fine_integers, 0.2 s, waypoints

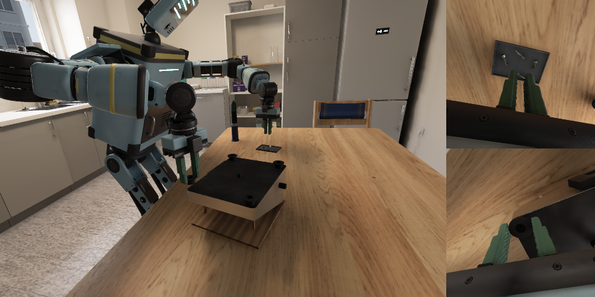R 406 -442 156, 0 0 -100, 43 90 0, 33. L 556 190 99, 0 -1 -100, -95 31 0, 11. Base. Camera 652 -931 419, -27 90 -34, 96 27 -7
40553,-44181,15569,-6863,-30637,11,3258,55564,18980,9900,18403,-25413,76,1141,0,0,0

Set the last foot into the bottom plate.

41039,-44412,15369,-6865,-30636,14,2858,55566,18983,9896,18403,-25414,77,1141,-1,-8,0
